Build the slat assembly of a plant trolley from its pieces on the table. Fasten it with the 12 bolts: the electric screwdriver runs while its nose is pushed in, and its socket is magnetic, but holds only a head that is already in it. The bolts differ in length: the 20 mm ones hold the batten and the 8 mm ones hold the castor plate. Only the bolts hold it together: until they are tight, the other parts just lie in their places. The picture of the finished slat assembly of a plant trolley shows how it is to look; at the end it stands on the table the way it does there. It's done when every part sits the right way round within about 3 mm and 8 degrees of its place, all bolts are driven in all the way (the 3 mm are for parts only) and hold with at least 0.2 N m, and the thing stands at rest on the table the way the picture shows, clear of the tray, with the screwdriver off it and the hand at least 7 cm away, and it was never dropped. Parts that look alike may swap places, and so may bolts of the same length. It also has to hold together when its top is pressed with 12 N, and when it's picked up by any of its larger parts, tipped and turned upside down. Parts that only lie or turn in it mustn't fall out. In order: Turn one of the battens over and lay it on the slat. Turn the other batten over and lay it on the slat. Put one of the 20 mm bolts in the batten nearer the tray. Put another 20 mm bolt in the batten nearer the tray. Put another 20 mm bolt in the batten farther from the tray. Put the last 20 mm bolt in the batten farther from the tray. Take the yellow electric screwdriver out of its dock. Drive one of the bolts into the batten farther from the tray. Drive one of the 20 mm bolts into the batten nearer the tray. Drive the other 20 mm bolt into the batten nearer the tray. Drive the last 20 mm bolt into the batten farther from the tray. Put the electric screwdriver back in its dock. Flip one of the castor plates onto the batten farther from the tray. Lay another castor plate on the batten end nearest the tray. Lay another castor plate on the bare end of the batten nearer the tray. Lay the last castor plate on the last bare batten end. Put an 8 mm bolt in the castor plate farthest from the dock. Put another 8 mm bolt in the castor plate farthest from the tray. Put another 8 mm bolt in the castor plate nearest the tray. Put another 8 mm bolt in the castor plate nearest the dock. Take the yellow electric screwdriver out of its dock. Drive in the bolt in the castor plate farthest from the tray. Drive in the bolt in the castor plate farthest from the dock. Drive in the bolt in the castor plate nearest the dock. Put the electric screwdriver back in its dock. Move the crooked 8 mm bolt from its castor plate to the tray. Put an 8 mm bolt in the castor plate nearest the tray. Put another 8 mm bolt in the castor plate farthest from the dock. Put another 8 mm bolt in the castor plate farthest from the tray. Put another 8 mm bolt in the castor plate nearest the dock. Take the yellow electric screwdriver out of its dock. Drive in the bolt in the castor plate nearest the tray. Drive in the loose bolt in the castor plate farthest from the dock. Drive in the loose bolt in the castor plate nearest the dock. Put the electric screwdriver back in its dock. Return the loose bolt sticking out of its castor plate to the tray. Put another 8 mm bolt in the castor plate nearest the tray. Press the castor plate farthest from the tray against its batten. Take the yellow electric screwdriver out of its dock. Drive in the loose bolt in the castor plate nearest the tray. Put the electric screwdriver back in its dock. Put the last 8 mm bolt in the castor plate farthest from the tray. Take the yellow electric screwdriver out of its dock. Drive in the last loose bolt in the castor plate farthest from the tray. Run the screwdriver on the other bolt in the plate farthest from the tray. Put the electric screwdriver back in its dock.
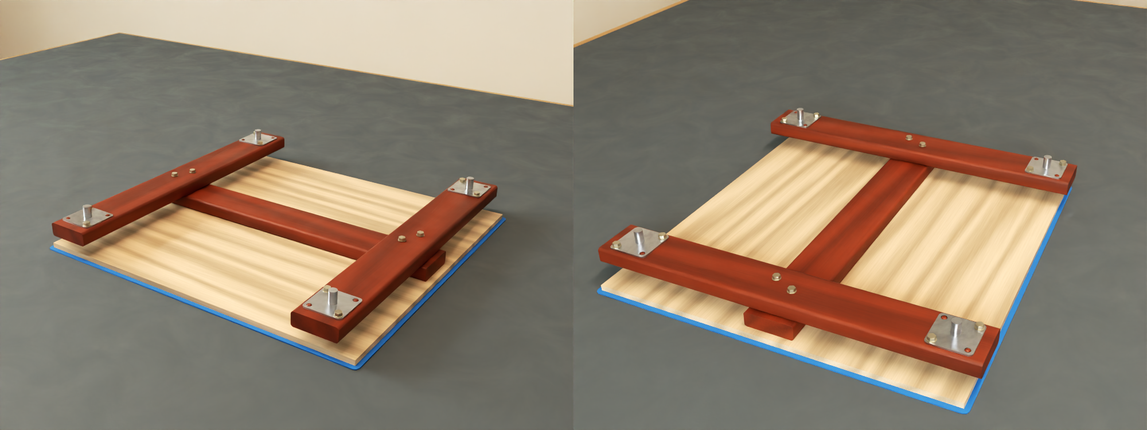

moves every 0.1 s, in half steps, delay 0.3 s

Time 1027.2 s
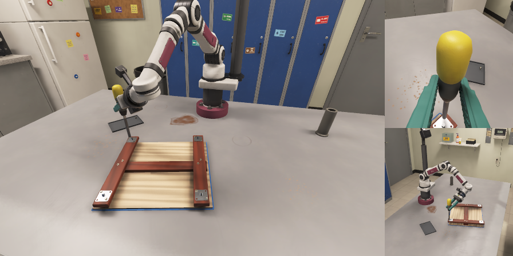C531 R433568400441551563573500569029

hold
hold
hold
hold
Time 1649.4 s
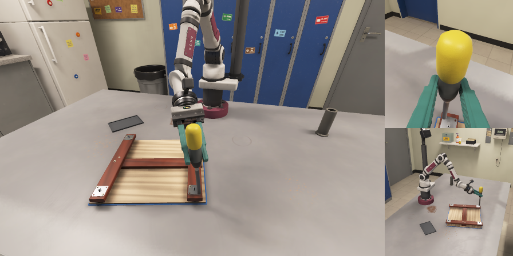C531 R501569326517549414401507484029

hold
hold
hold
hold
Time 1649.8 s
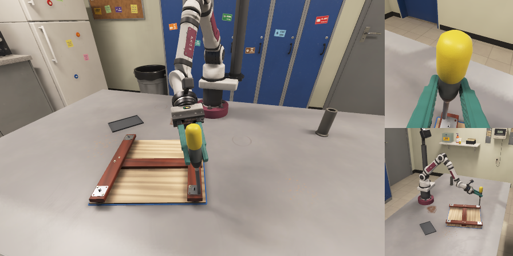C531 R501569326517549414401507484029

hold
hold
hold
hold
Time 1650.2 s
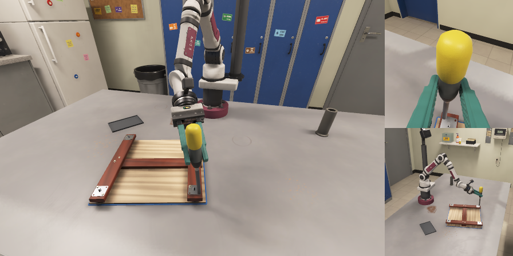C531 R501569326517549414401507484029

hold
hold
hold
hold
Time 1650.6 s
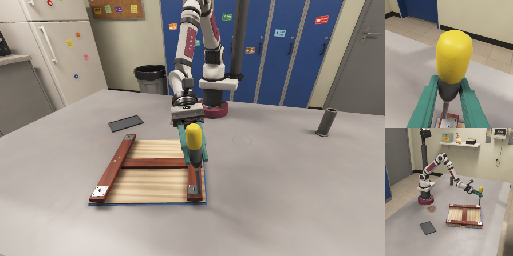C531 R501569326517549414401507484029

hold
hold
hold
hold
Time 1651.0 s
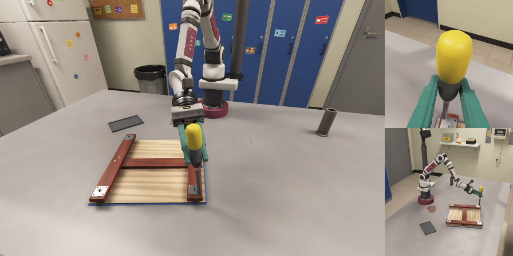C531 R501569326517549414401507484029

hold
hold
hold
hold
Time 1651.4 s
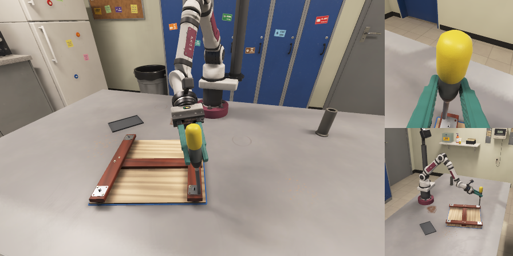C531 R501569326517549414401507484029

hold
hold
hold
hold
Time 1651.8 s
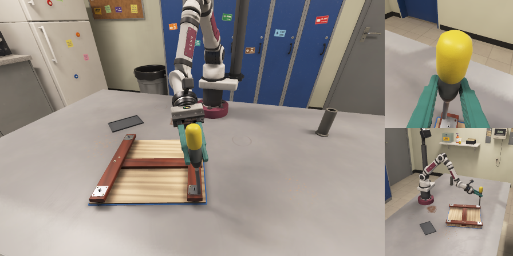C531 R501569326517549414401507484029

hold
hold
hold
hold
